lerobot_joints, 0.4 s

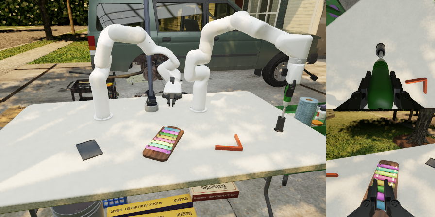R joints 85 18 2 121 -67 83 141, 303 77 939, 90 -27 -34, -29 -96 0, 12. L joints -17 9 -30 105 4 67 12, 420 694 1003, -1 0 -100, 87 -50 -1, 35. Camera 1308 -144 1360, -90 16 -41, 17 99 0
{"right_j1.pos": 84.5, "right_j2.pos": 18.3, "right_j3.pos": 2.1, "right_j4.pos": 121.4, "right_j5.pos": -67.5, "right_j6.pos": 83.4, "right_j7.pos": 140.7, "right_grip.pos": 13, "left_j1.pos": -17.1, "left_j2.pos": 8.7, "left_j3.pos": -30.1, "left_j4.pos": 105.1, "left_j5.pos": 4.3, "left_j6.pos": 67.3, "left_j7.pos": 11.7, "left_grip.pos": 40}

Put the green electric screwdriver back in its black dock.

{"right_j1.pos": 84.5, "right_j2.pos": 18.3, "right_j3.pos": 2.1, "right_j4.pos": 121.4, "right_j5.pos": -67.5, "right_j6.pos": 83.4, "right_j7.pos": 140.7, "right_grip.pos": 13, "left_j1.pos": -17.7, "left_j2.pos": 11.8, "left_j3.pos": -29.6, "left_j4.pos": 110.3, "left_j5.pos": 6.4, "left_j6.pos": 59.8, "left_j7.pos": 10.0, "left_grip.pos": 0}
